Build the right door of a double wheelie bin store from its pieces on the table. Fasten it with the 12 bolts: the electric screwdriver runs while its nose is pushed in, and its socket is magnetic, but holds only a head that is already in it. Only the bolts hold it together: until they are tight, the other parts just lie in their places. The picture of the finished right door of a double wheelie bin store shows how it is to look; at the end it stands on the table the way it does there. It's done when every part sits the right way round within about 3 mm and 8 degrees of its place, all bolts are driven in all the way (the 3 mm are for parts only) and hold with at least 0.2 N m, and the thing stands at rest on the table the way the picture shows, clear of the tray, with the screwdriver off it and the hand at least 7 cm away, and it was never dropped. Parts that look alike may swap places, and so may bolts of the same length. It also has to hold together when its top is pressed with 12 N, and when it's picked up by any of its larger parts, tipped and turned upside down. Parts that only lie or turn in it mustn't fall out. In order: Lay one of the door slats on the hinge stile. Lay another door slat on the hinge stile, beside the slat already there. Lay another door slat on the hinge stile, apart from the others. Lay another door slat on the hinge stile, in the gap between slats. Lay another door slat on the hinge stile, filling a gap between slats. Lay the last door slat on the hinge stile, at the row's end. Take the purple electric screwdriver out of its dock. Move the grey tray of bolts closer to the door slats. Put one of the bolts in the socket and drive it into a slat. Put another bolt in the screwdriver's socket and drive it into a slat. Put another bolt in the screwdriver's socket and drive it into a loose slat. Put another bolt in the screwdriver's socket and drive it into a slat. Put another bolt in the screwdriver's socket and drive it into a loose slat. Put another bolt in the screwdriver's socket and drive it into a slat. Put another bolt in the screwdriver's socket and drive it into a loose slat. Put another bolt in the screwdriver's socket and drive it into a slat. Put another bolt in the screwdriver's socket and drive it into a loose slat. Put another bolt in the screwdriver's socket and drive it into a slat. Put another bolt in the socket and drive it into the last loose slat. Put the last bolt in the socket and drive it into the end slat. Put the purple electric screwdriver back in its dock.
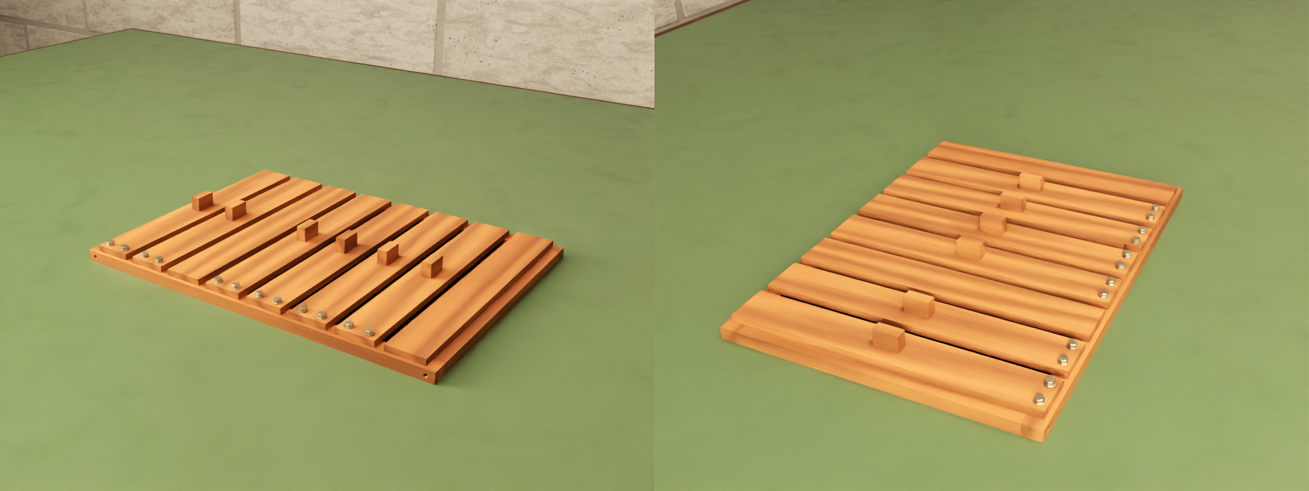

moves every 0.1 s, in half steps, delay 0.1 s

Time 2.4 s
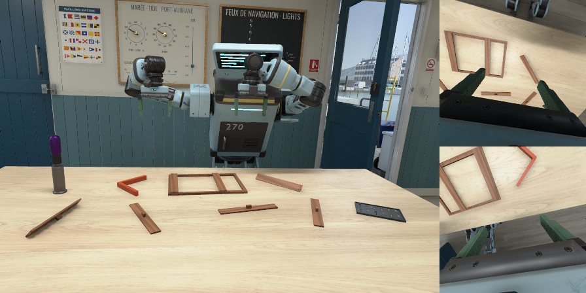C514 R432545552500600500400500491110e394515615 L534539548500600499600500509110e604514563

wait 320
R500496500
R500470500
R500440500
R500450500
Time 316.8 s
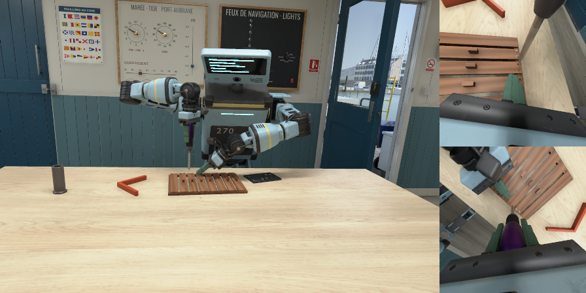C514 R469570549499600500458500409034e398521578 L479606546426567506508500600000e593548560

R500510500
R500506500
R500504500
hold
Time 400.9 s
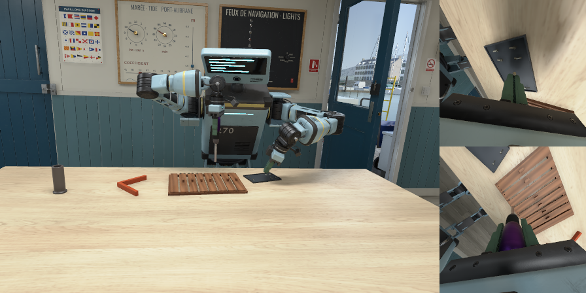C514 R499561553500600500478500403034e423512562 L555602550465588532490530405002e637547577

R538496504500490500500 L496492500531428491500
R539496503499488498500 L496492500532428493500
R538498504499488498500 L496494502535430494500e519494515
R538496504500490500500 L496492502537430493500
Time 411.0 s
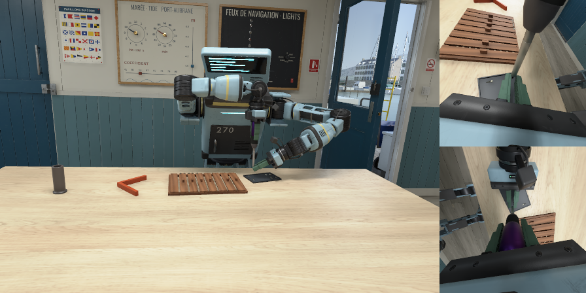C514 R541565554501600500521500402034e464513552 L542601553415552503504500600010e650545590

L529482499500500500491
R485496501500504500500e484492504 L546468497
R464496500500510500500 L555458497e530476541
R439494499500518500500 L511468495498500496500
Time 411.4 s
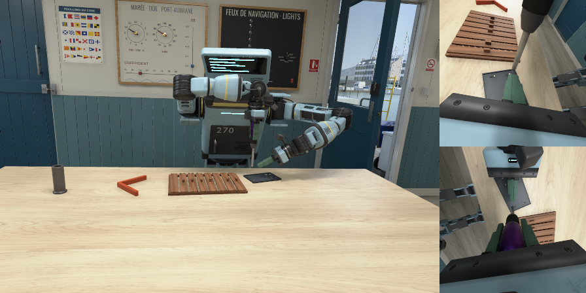C514 R539565553501600500519500402034e463512552 L549596553415552503504500600000e654544595

R424492500501524502500 L446486487499502494500
R414498498501528502500 L410506485501502493500
R412496495500528500500 L405508485500502491500
R413496496500528500500 L406508487498502492500e420468421
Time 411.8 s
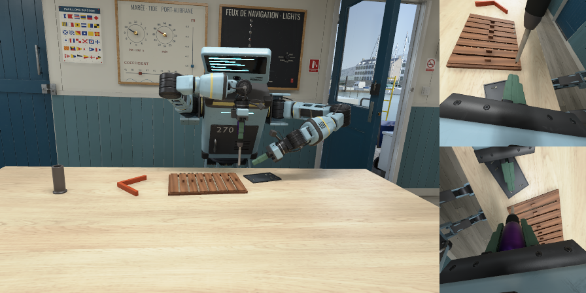C514 R523564553500600500501500400034e448511554 L538594550417556504505500600000e649539588

R413494501501528502500e417498526 L403506486498502492500
R413494501501526502500 L406508487498502492500
R414492498500526500500 L406506487498502492500
R413498496501528502500e419508538 L408514490501502493500
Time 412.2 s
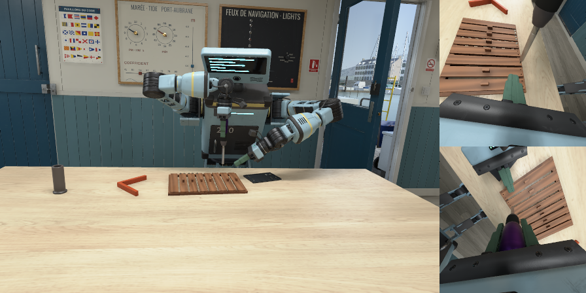C514 R504563553500600500481500402034e430511559 L518595547421561505507501600000e631532573

R415498496501528502500 L407508488499502494500
R420502497500526500500 L407508488498502492500
R427508501500522500500 L408506486498502492500
R451516500500514500500e460510527 L428518489499500494500
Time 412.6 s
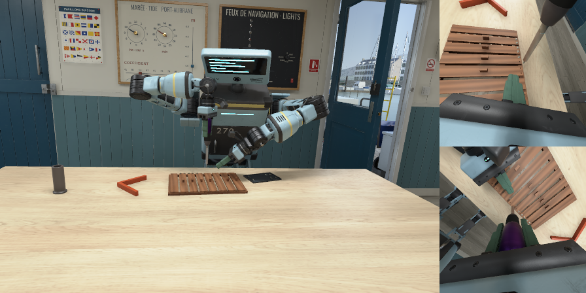C514 R487564552500600500461500408034e413514567 L498597545425565506509500600000e609529563

R481518498 L454532494
R500512500 L480536496
R503506501 L496534497500500500500
L500520500
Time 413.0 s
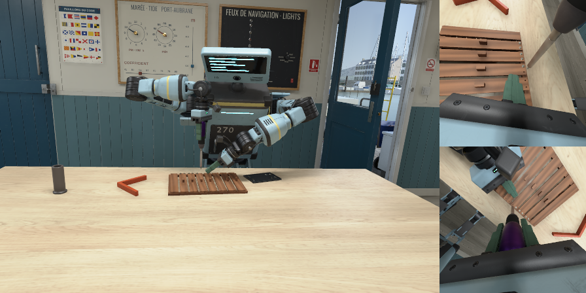C514 R482568552500600500458500409034e407516571 L489604544426567507509500600000e596533560

L502512499
hold
L502504499
hold
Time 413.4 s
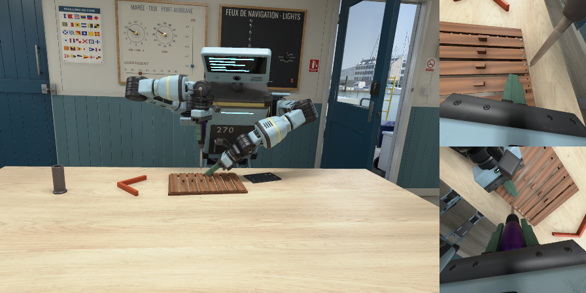C514 R482568552500600500458500409034e407517571 L489606543426567506509501600000e596534560

hold
hold
hold
hold
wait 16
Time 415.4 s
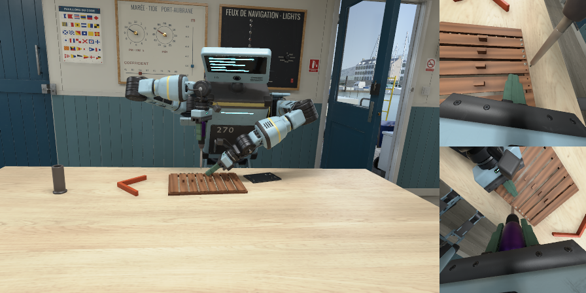C514 R482568552500600500458500409034e407516571 L489606543426567506509501600000e596534560

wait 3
R499502498
R499508498
R499514498
R500516500
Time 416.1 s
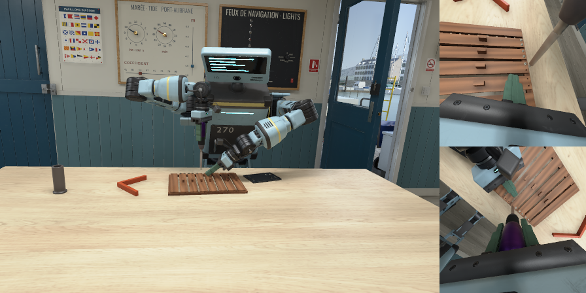C514 R482569552500600500458500409034e407517570 L489606543426567506509501600000e596534560

R500516500
R502512499
R501508497
R500506500
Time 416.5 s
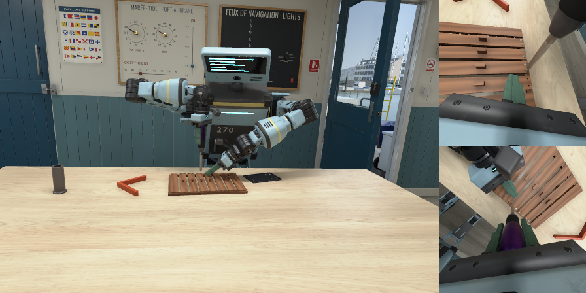C514 R482572552500600500458500409034e407519570 L489606543426567506509501600000e596534560

R500502500
hold
hold
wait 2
R500502500
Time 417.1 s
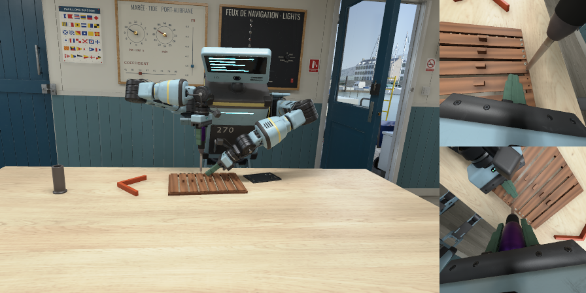C514 R482573552500600500458500409034e407519570 L489606543426567506509501600000e596534560

R500508500
R500512500
R500514500
R500514500
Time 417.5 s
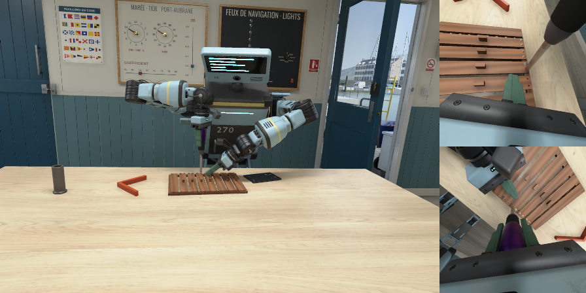C514 R482574552500600500458500409034e407520570 L489606543426567506509501600000e596534560

R500512500
hold
hold
hold
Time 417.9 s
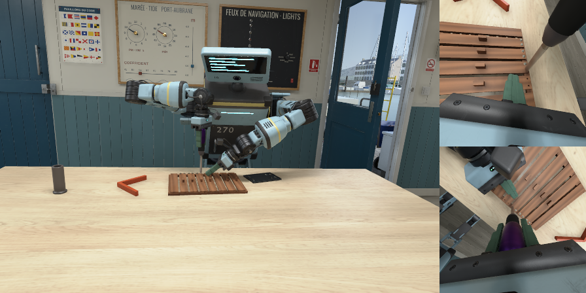C514 R482575552500600500458500409034e407520569 L489606543426567506509501600000e596534560

hold
hold
R500510500
hold
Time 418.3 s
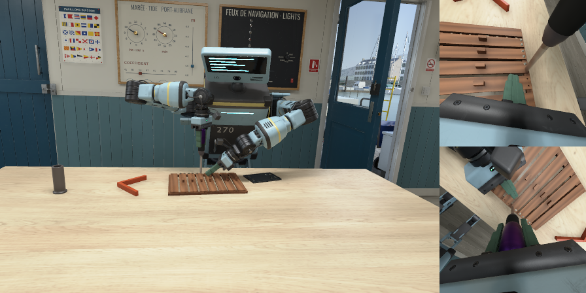C514 R482575552500600500458500409034e407521569 L489606543426567506509501600000e596534560

hold
hold
hold
hold
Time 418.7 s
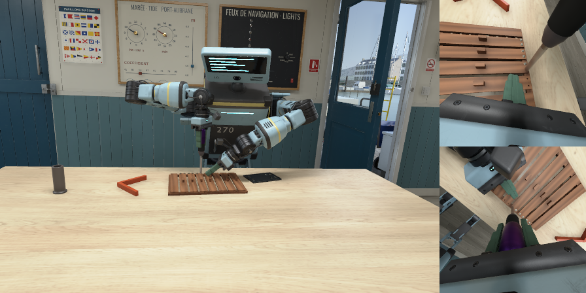C514 R482576552500600500458500409034e407521569 L489606543426567506509501600000e596534560

R500510500
hold
hold
hold
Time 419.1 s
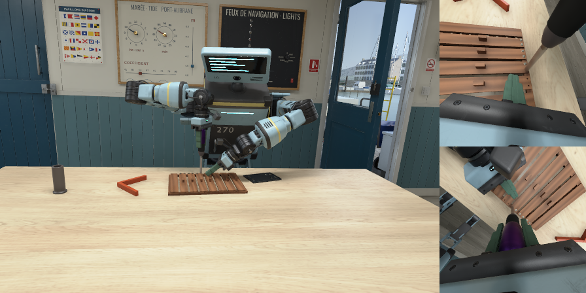C514 R482576552500600500458499409034e407521569 L489606543426567506509501600000e596534560

hold
hold
R500510500
hold
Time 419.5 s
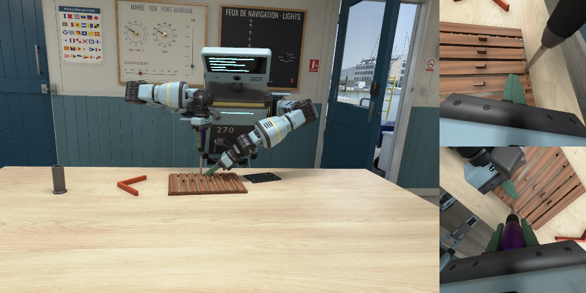C514 R482576552500600500458500409034e407521569 L489606543426567506509501600000e596534560

hold
hold
hold
R500510500
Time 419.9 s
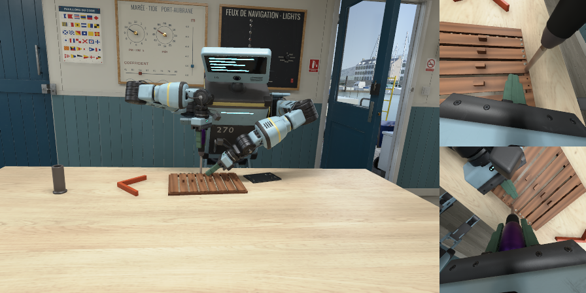C514 R482576552500600500458500409034e407521569 L489606543426567506509501600000e596534560

hold
L500502500
hold
hold
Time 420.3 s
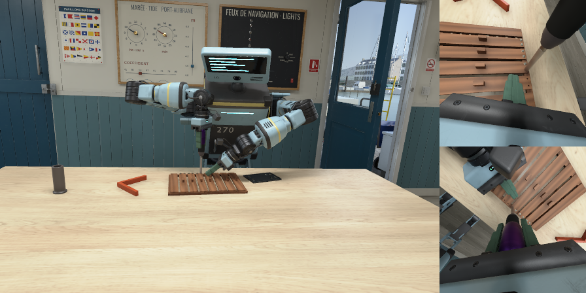C514 R482576552500600500458500409034e407521569 L489606543426567506509501600000e596534560

R500510500
hold
hold
hold
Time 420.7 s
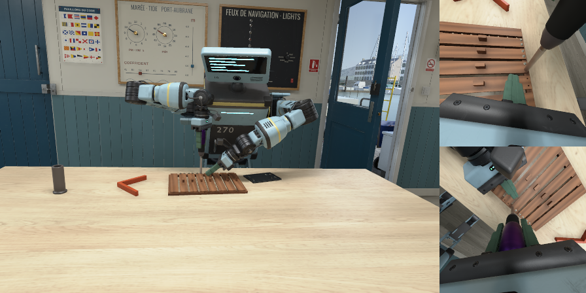C514 R482576552500600500458500409034e407521569 L489606543426567506509501600000e596534560

hold
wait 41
R500508500
R499502498
R499494498
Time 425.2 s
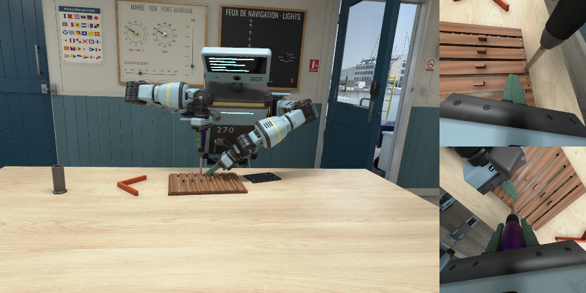C514 R482576552500600500458500409034e407521569 L489606544426567506509501600000e596534560

R500488500
R500482500
R500472500
R502468499 L501500502
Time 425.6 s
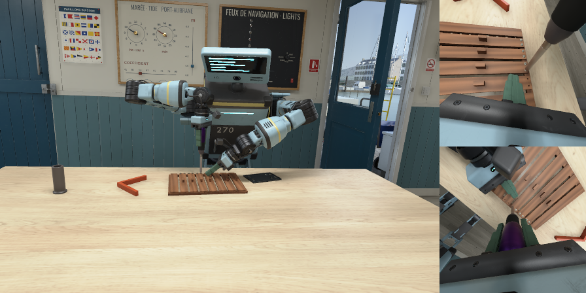C514 R482573552500600500458500409034e407520570 L489606543426567506509500600000e596534560

R500468500 L500488500
R500468500 L504474500497502499514
R498466501 L517468503485516496509
R498466501 L531470509469534496500
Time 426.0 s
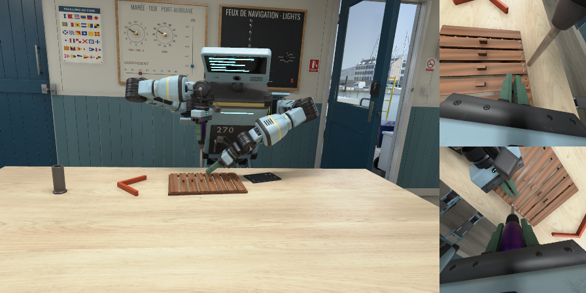C514 R482567552500600500458500409034e407518570 L490602544426567506511502599013e597532560

R500478500 L541484511458550496500
L544496512451558496500
L546502511451562496500e535512507
L544502512451564496500
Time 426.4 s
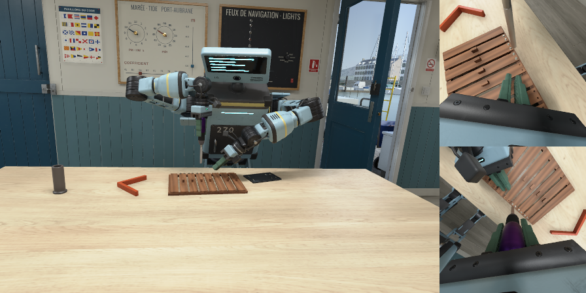C514 R482563552500600500458500409034e408516571 L500599546433573511551535579008e606531562

L544502512452566497500
L546504511454566498500
L547500510457566499500e529512508
L545500513457568499500
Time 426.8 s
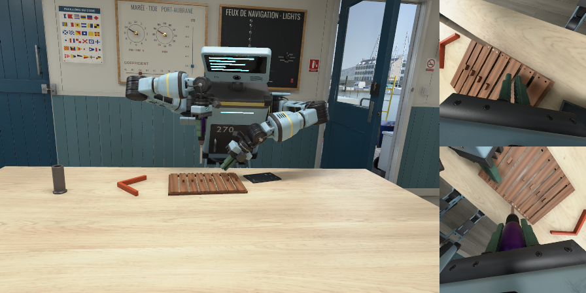C514 R482563552500600500458500409034e408516571 L510600548441579516579553530008e613535564

L544500512458570501500
L546502511461570502500e525510510
L546502511463570503500
L545502513463572503500
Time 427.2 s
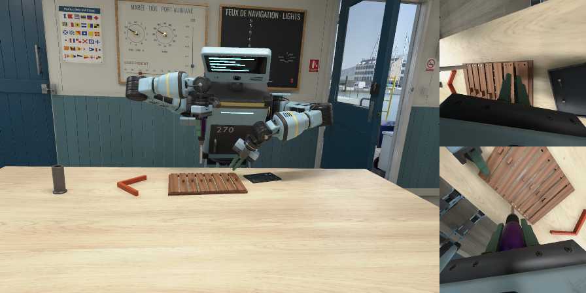C514 R482563552500600500458500409034e408516571 L518599551448583519580555478008e617537565

L547502513466574504500e522508509
Re501496502 L546500511467574505500
L546500511470574506500
L546500511470576508500
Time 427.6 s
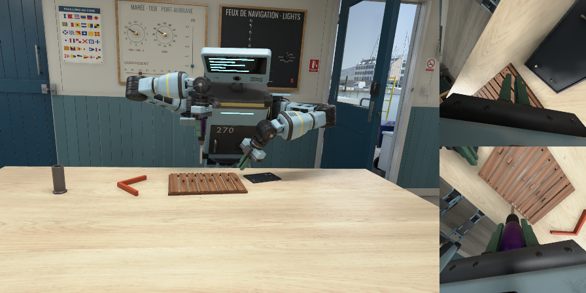C514 R482563552500600500458500409034e408516571 L528600554457587523552545428008e622538568

L546502511472576507500e519506511
L546500511475576508500
L547500513476576510500
L547502513479576511500e519504511
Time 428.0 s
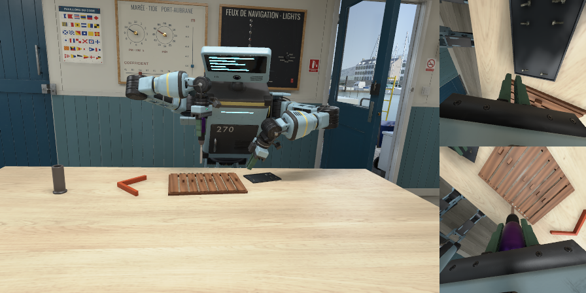C514 R482563552500600500458500409034e408515571 L538600556466590528501530405008e627540570

L547500513480578510500
L546498511481578512500
L546500511484578513500
L546502511486580512500e515502508
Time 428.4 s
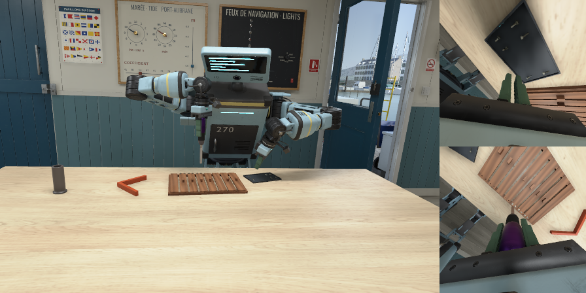C514 R482563552500600500458500409034e408515571 L548600559475592531447514417008e631541573

L546502511487578513500
L544502512489574514500
L533510508494554510500
L521520505497528504500e504506504
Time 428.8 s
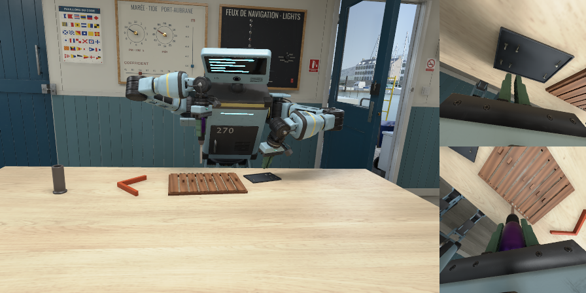C514 R482563552500600500458500409034e408516571 L559601561485593534408500460008e635544575

L508516503500510500500
L503506501
hold
hold
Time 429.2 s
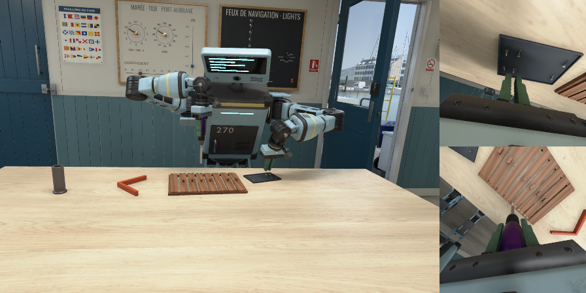C514 R482563552500600500458500409034e408516571 L560603561487593535407500464008e635544576

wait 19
L499504503
L496512506
L494522510
L494526510
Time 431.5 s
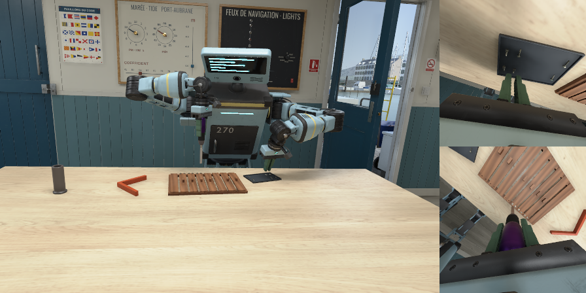C514 R482563552500600500458500409034e408516571 L559604562487593535407500464008e635544576

L496524509
L497518508
L498510505
hold
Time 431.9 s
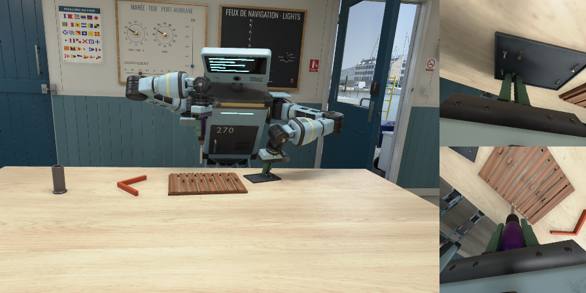C514 R482563552500600500458500409034e408516571 L558609564487593535407500464008e635547576

hold
hold
L499504503500500500492
hold
hold
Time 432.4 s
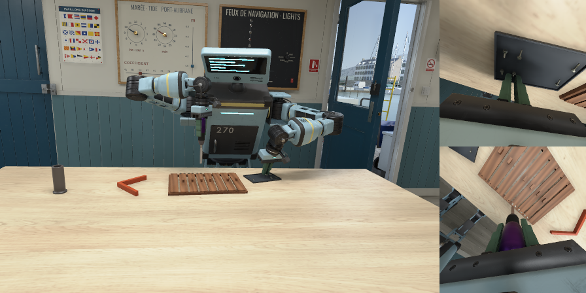C514 R482563552500600500458500409034e408516571 L558609564487593535407500464003e635547576

hold
hold
hold
hold
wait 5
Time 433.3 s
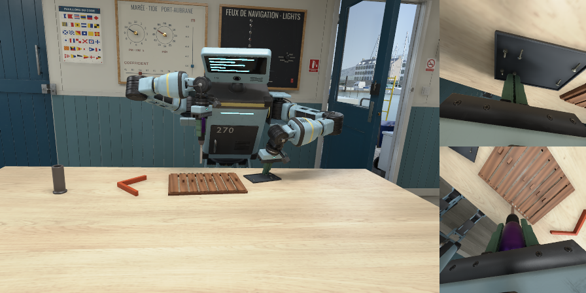C514 R482563552500600500458500409034e408516571 L558609564487593535407500464002e635547576

hold
L498502501
R507498501500498500500 L501494497
R516498501500494500500 L501484493
R526496503500490500500 L502476490504486498500
R535494503500488500500 L500474491506466495500e507480505
R539494503500486500500 L499480494509444491500
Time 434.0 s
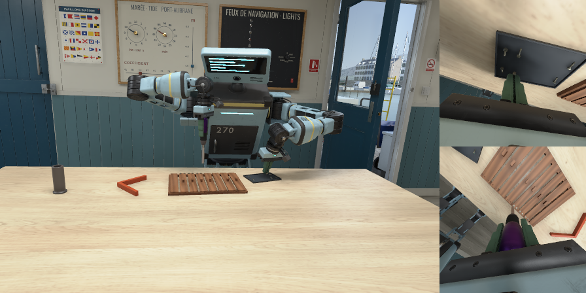C514 R486563552500600500462500407034e412514568 L558606563485592535410502457002e636545576

R539494503500486500500 L498488496513430489500
R538496504500486500500 L497492499516422487500e521494514
R538494504500484500500 L495490498519420488500
R538494504500484500500e535490485 L496490496521420489500
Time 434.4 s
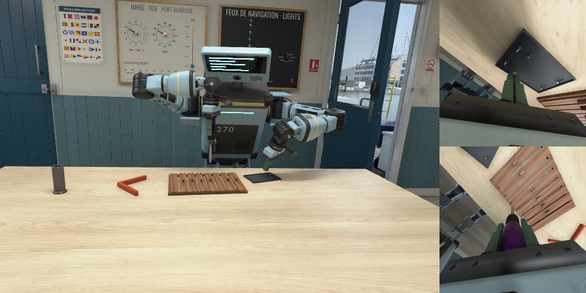C514 R494562553500600500471500404034e417513564 L558603562476591534438512423002e638544578

R539494503500486500500 L496490496524422490500e520492517
R538494501500486500500 L496492497526422489500
R537494502499486498500 L495492498528422488500
R535496503499486498500 L495492498531424491500e517494516
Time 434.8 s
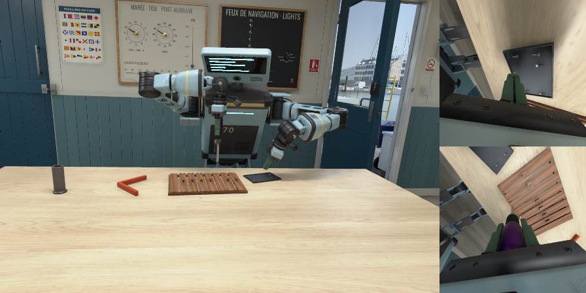C514 R502561553499600500482500402034e425511561 L556601561464588531492531405002e643542582

R537494502500486500500 L495490498534424492500
R539494503500486500500 L496492496536426491500
R539496503500486500500 L496494496538428492500e513494513
R538496504500484500500 L495494494541426493500
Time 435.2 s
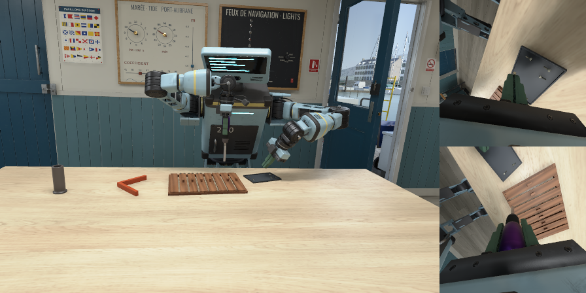C514 R510560554500600500493500400034e433510558 L555599560452583529544551426002e646541585

R537494502500484500500 L494494492541428493500
R538492504499486498500 L494498492544432494500
R539494503499486498500 L494502492547432495500e509496509
R539494503500486500500e538492495 L494504492547432496500
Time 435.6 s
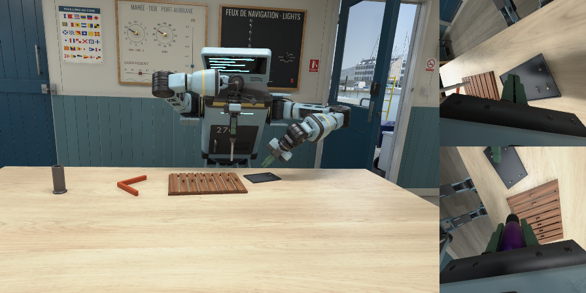C514 R518560554500600500504500400034e441510555 L554598559442577526574563477002e648541588

R539494503500486500500 L494502492550434497500
R538492504499486498500 L494502492553436498500
R538496504500486500500 L495504494555438499500
R538494504500486500500 L495502494555440499500
